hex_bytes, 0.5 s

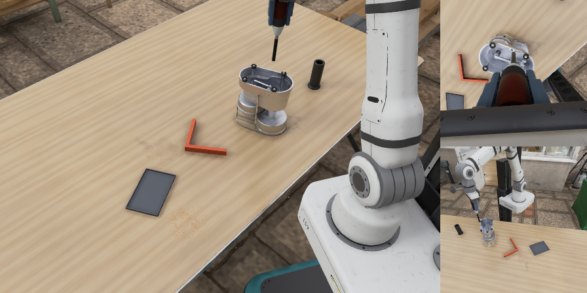R 171 562 996, 0 100 1, 100 0 2, 37. Base. Camera 1679, 1 74 67, 100 -1 0

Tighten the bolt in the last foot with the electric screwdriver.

78295C8FB7F0806808FF6800800800
